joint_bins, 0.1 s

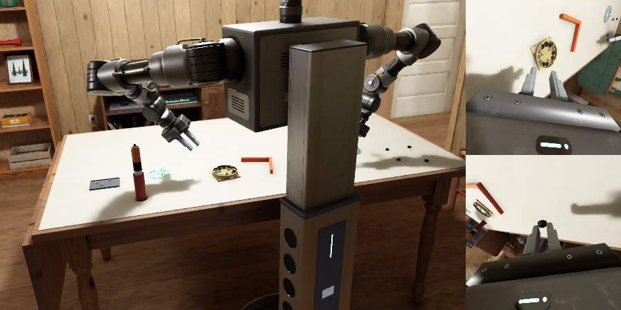R joints 66 88 -118 111 -31 20 -48, 246 -423 849, -1 61 -79, -45 -71 -54, 15. L joints 79 37 -107 93 -43 23 -70, 478 139 899, -22 -61 -76, -54 -58 61, 26. Torso joints 811. Base. Camera -957 744 1509, 81 -44 -39, -49 -87 -3

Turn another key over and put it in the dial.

126 123 129 130 140 129 110 28 118 128 136 129 137 136 136 61 128 128 128 128
